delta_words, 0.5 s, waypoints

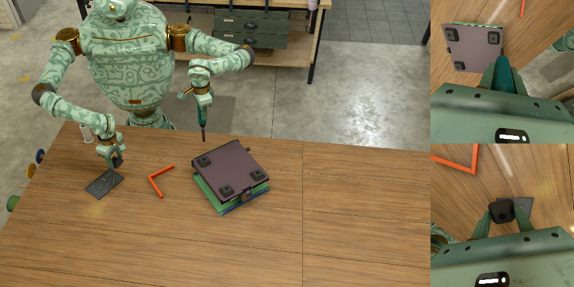R -446 1224 1054, 0 100 0, -45 0 -89, 49. L -81 1055 1140, 0 100 -1, -38 0 93, 32. Base. Camera 1385, -2 73 68, 100 3 0

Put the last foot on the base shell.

R left 1 tipaway 0 close 6 L left 1 up 1 tipaway 0 close 10 B501505541
